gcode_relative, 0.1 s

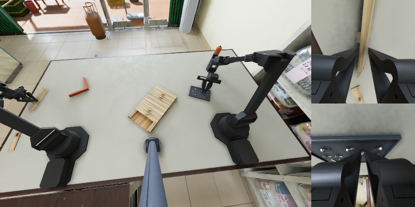R 335 -400 17, -55 22 -80, -37 -93 0, 6. L 368 774 22, -4 -35 -94, -8 -93 35, 20. Head -6 60. Camera -94 -7 652, 50 -5 -87, -10 -100 0

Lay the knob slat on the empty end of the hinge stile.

T1 G91 G1 X0.0 Y0.0 Z0.0 A0.0 B0.0 C0.0 S1.7
T2 G91 G1 X-0.2 Y0.1 Z0.3 A-1.2 B0.3 C0.1 S5.3
